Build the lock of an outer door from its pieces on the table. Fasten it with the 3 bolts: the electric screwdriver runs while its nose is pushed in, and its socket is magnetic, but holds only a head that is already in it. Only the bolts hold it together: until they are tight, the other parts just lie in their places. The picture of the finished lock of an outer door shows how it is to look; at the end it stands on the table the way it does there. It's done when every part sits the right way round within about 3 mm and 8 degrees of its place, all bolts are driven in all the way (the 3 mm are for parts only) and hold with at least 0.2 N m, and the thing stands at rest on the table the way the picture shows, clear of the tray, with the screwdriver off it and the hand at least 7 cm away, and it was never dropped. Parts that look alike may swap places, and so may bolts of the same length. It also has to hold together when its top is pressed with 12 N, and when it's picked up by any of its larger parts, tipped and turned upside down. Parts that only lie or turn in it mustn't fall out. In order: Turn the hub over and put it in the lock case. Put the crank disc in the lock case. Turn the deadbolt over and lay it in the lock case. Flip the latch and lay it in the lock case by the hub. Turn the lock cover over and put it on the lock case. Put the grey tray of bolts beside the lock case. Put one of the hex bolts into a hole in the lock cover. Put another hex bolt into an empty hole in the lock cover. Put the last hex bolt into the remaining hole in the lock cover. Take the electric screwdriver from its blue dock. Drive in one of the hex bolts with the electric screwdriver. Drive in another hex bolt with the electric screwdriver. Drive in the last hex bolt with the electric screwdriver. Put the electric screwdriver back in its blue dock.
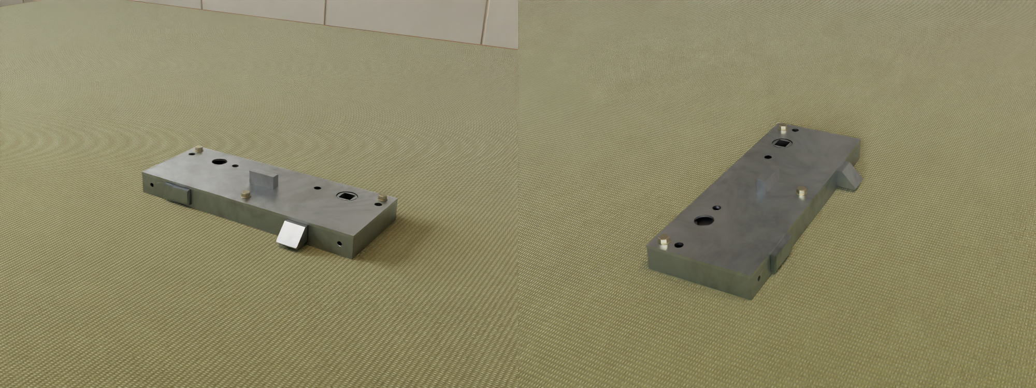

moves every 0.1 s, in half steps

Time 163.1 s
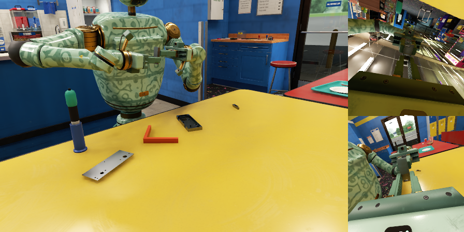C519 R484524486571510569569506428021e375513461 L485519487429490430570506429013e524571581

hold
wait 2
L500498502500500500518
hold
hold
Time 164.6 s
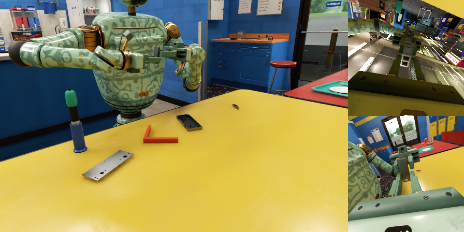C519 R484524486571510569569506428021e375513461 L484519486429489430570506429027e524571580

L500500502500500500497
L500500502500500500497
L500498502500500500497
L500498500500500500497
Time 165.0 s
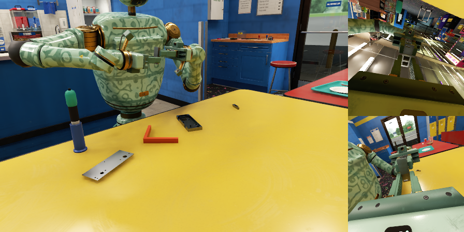C519 R484524486571510569569506428021e375513461 L484519486429489430570506429022e524571580

hold
L500498500500500500497
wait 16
R498500502500500500514
hold
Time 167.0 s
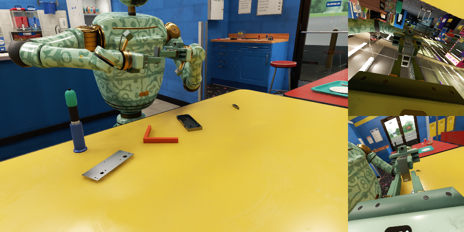C519 R484524486572510569569507428035e374513462 L485519486429489430570506429021e524571580

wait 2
R500498500
R496498498
R492498492
R482496484 L498500502
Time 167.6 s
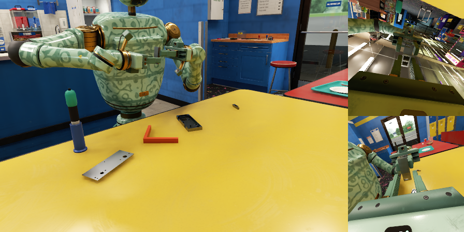C519 R484524485572510569569507428035e374513462 L485519486429489430570506429021e524571580

R474496476
R472496474
R472494472
R478494478
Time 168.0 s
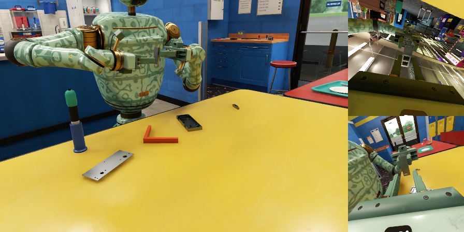C519 R478523479572510569569507428035e370512463 L484519486429489430570506429021e524571580

R484496486
hold
hold
hold
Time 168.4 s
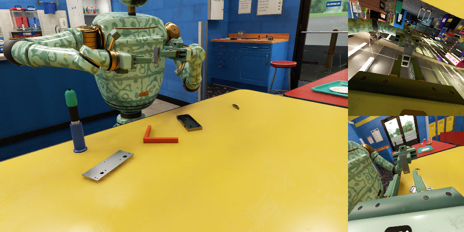C519 R476523477572510569569507428035e369512464 L484519486429489430570506429021e524571580

hold
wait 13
L500502502502500496490
L502508506504500490490
L506520512508500480490
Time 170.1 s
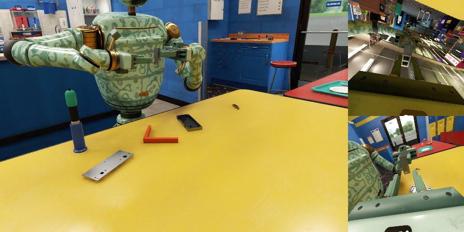C519 R476523478572510569569507428035e369512464 L485520487429493430570504429021e526570580

L512538520516500468500
L516552524520502458500
L518564526524504452500
L520572526526504450500e562456506
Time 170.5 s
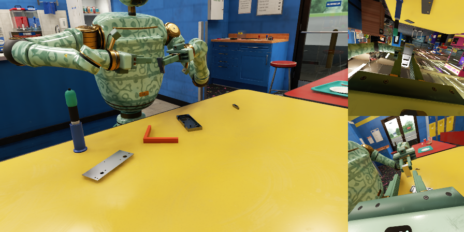C519 R476523478572510569569507428035e369512464 L488531491430522432569494428021e539564583

L524576528528506448500
L526578532528508448500
L528580534528510448500e542454498
L528580534528512450500
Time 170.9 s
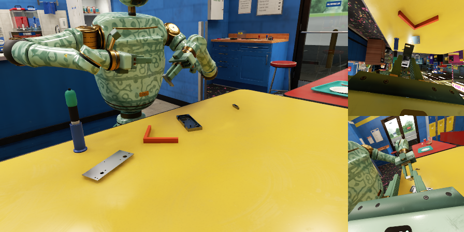C519 R476523478572510569569507428035e369512464 L494548498443559443561484422021e549555584

L526582532530514450500
L526584534532514452500
L528584536532514454500
L528584538532516454500e504474476
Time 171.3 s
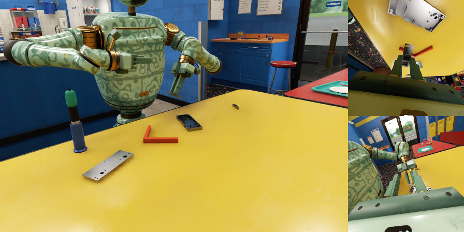C519 R476523478572510569569507428035e369512464 L500566505464586464547484413021e554546581

L528586538534518454500
L526584536534516458500
L524578534532514464500
L520566526526512470500
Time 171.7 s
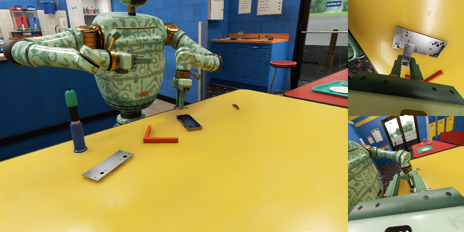C519 R476523478572510569569507428035e369512464 L506585512490599490532494406021e553543575

L514546518518510480500
L508524510510506488500
L502510504
L500502502
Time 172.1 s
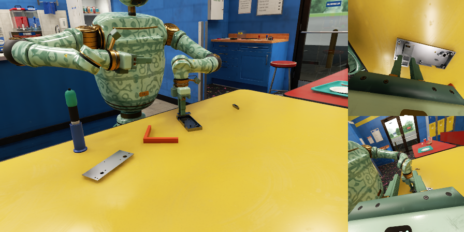C519 R476523478572510569569507428035e369512464 L508591515501600499527499404021e551542572

hold
hold
hold
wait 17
L500502500
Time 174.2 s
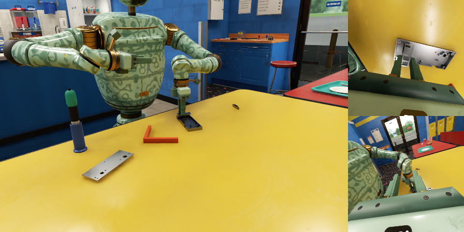C519 R476523478572510569569507428035e369512464 L508592515501600499527499404021e551543572

L500506502
L500508502
L500508502502500500500
L500508500
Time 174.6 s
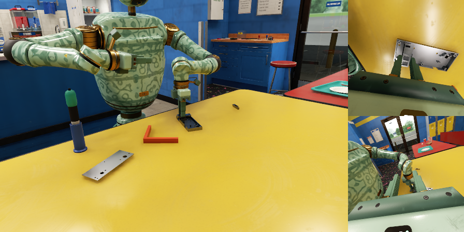C519 R476523478572510569569507428035e369512464 L508594515500600500527500404021e551544573

L500506500500500500500
L500498500500500500500
L500500502
hold
hold
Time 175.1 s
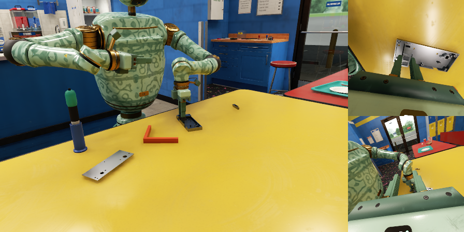C519 R476523478572510569569507428035e369512464 L508594515500600500527500404021e550544573

hold
hold
hold
hold
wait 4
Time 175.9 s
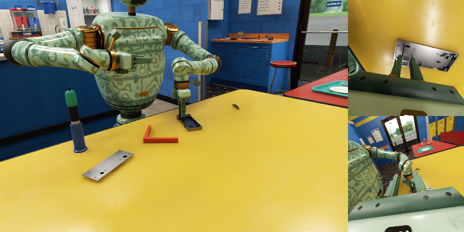C519 R476523478572510569569507428035e369512464 L508594515500600500527500404021e550544573

hold
hold
hold
hold
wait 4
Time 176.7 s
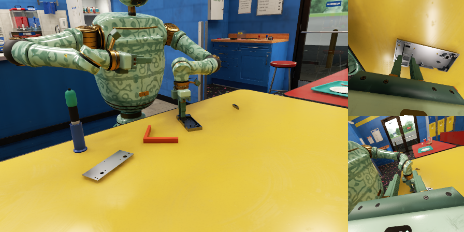C519 R476523478572510569569507428035e369512464 L508594515500600500527500404021e550544573

hold
hold
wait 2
L500500498498500500500
hold
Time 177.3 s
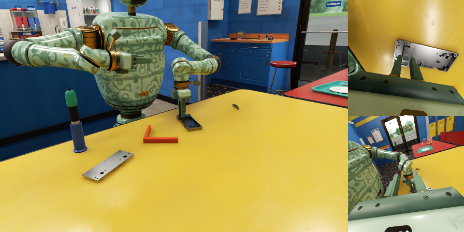C519 R476523478572510569569507428035e369512464 L508594515500600500527500404021e550544573

L500500498
hold
L498500502
hold
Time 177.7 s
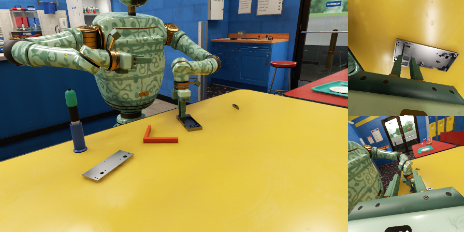C519 R476523478572510569569507428035e369512464 L508594515500600500527500404021e550544573

L500500502
hold
L500502500
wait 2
L500500500
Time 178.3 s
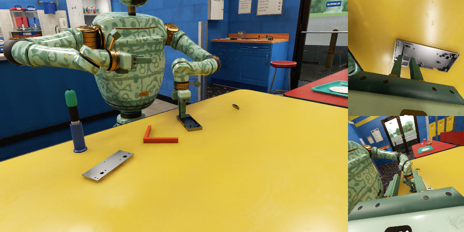C519 R476523478572510569569507428035e369512464 L508595515500600500527500404021e550545573

L500502500
hold
hold
L498500500
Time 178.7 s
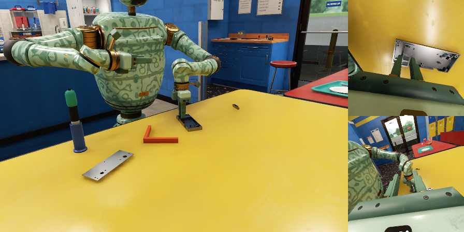C519 R476523478572510569569507428035e369512464 L508595515500600500527500404021e550545573

L498502500
L498502500
hold
L496500500
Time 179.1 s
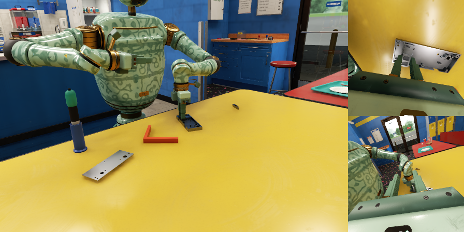C519 R476523478572510569569507428035e369512464 L508596515500600500527500404021e550545573

hold
L496502500
L498502500
hold
L500502502
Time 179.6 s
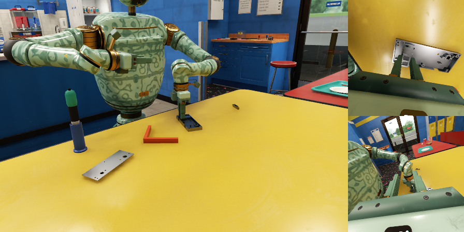C519 R476523478572510569569507428035e369512464 L508596515501600500527500404021e550545573

L500500502
hold
hold
hold
hold
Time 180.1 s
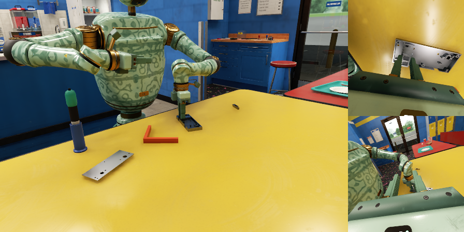C519 R476523478572510569569507428035e369512464 L508596515500600500527500404021e550545573

Le534408472
hold
hold
hold
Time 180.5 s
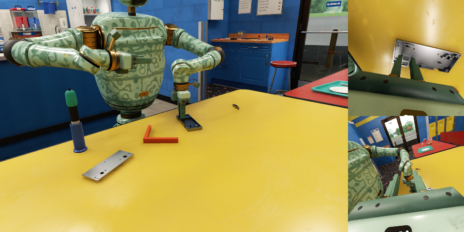C519 R476523477572510569569507428035e369512464 L508596515500600500527500404021e554533569

hold
hold
hold
hold
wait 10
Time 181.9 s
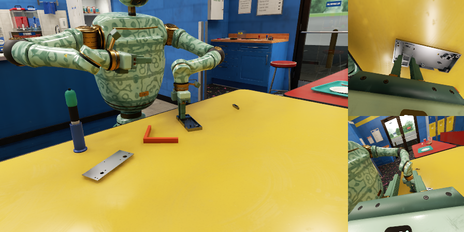C519 R476523478572510569569507428035e369512464 L508596515500600500527500404021e554534569

L500500500500500500515
L500500500500500500504
hold
hold
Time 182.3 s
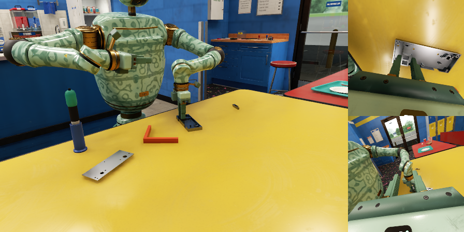C519 R476523478572510569569507428035e369512464 L508596515500600500527500404025e554534569

hold
L500496502
L500492502
L500482502
L500474502
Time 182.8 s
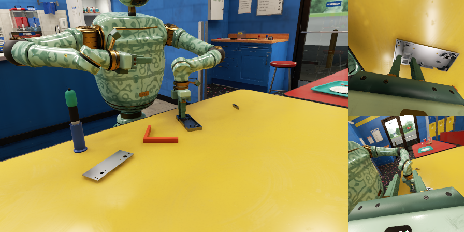C519 R476523478572510569569507428035e369512464 L508593515500600500527500404025e555532569

L500470500
L500472500
L500478500
L500484500
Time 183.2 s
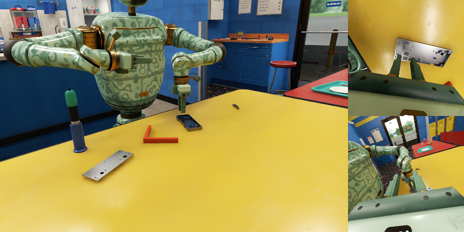C519 R476523478572510569569507428035e369512464 L508588515500600500527500404025e556528569

hold
hold
hold
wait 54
L504496506500496500500
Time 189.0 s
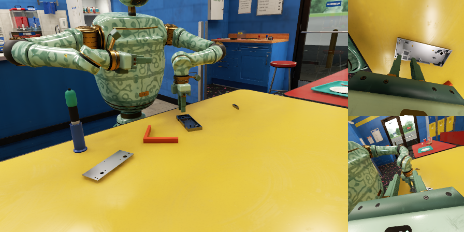C519 R476523478572510569569507428035e369512464 L508588515500600500528500404025e556528569

L514494512500490500500
L532488522500480500500
L552482536500466500500
L568478548500458500500
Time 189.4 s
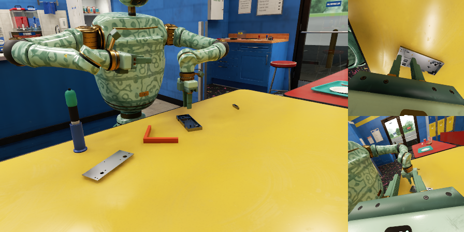C519 R476523477572510569569507428035e369512464 L516585521500600499545499411025e561525575

L578482552500452500503
L580486552502450500500
L578490552502448500500
L578492550500448498500
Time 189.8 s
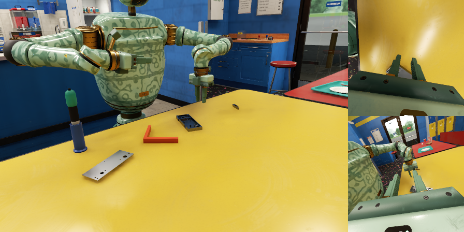C519 R476523477572510569569507428035e369512464 L533582531500600499575499434028e569520591

L582496552500450498500
L582502552502450500500
L582506554502450500500
L582510554500450500500
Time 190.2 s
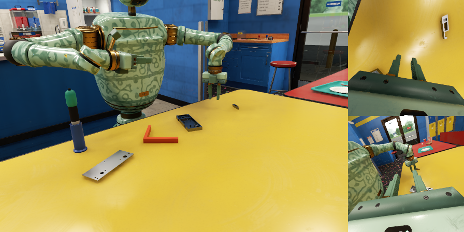C519 R476523477572510569569507428035e369512464 L551583542501600500594499465028e572517608

L580512556500450500500
L578514554500450500500
L578518552500450498500
L574522548502452498500
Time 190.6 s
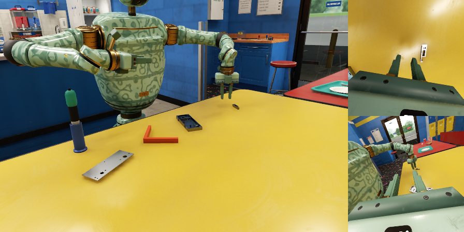C519 R476523478572510569569507428035e369512464 L567586553501600500600499502028e572517623

L568524546502456500500
L554520536500466500500
L536516526500478498500
L518510514500488498500
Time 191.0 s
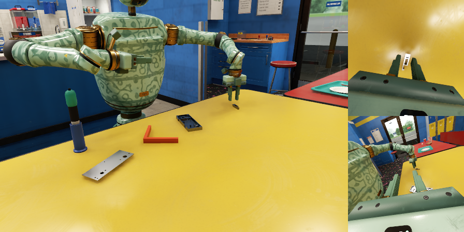C519 R476523478572510569569507428035e369512464 L577591560501600501597499524028e571517629

hold
L502498500
L500498500
hold
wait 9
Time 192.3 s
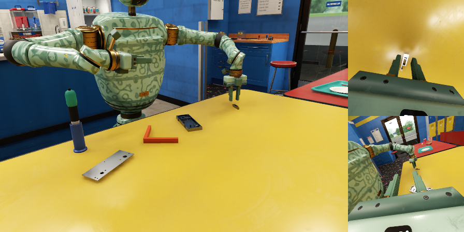C519 R476523478572510569569507428035e369512464 L578591560501600500597499525028e571517630

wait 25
L500500500
L500504500
L500506500
L500508500
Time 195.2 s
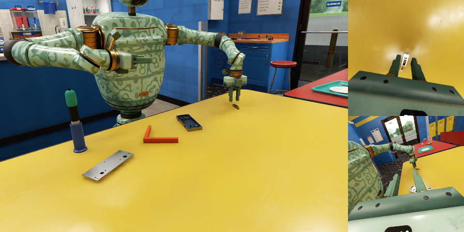C519 R476523478572510569569507428035e369512464 L578592560501600500597499525028e571518629

L500510500
L500510500
L500510500
L500510500
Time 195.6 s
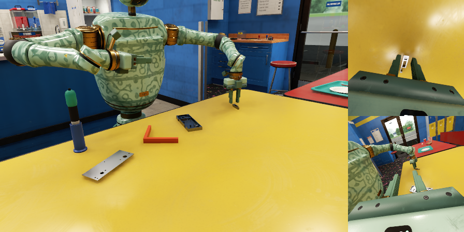C519 R476523478572510569569507428035e369512464 L578594560501600501597499525028e571519629

L500510500
L500508500
L500510502
L498510502
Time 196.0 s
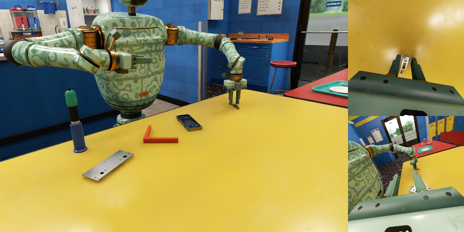C519 R476523478572510569569507428035e369512464 L578597560501600501597499525028e570520628

L498510502
L500508502
L500506502
L500504502
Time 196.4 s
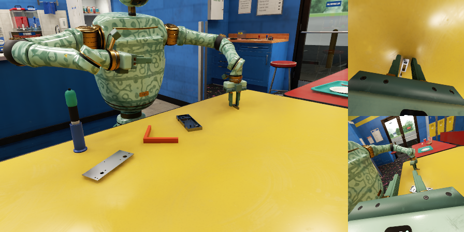C519 R476523478572510569569507428035e369512464 L578598560501600500597499525028e570520628

L500502500
hold
L500500500
L500500502500500500497
hold
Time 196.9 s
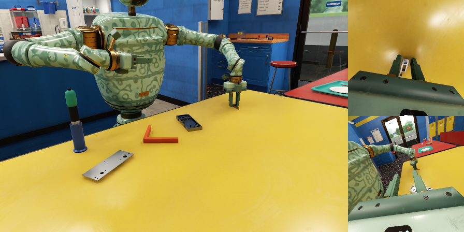C519 R476523478572510569569507428035e369512464 L578599560501600500597499525025e570521628

L500498502500500500497
hold
L500498500500500500497
hold
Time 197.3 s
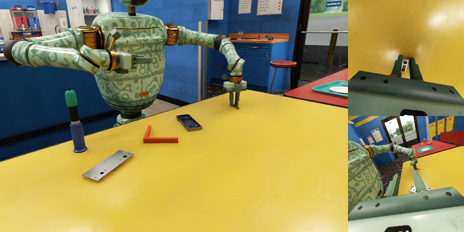C519 R476523478572510569569507428035e369512464 L578599560501600501597499525019e570521628

L498500500500500500497
hold
L500500500500500500497
hold
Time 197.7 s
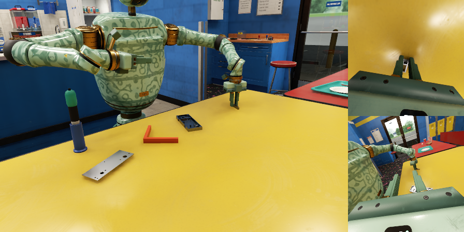C519 R476523478572510569569507428035e369512464 L578599560501600501597499525014e570521628

L500500500500500500497
hold
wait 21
L498498502500500500493
L498492502500500500493
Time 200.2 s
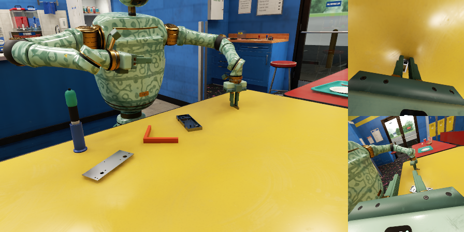C519 R476523478572510569569507428035e369512464 L578599560501600501597499525014e570521628

L500484500500500500493
L496470496498500502500
L488458492492500504500
L474448482486500508500
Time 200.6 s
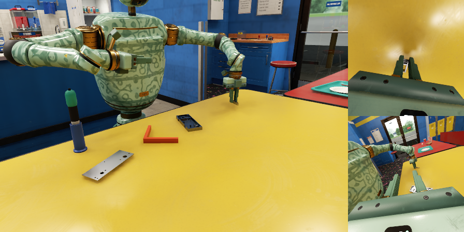C519 R476523478572510569569507428035e369512464 L576592559499600497597502525014e570519630

L462442474478502514500
L450440462470502518500
L444438456466502522500
R502496504500500502500 L438438454464502524500
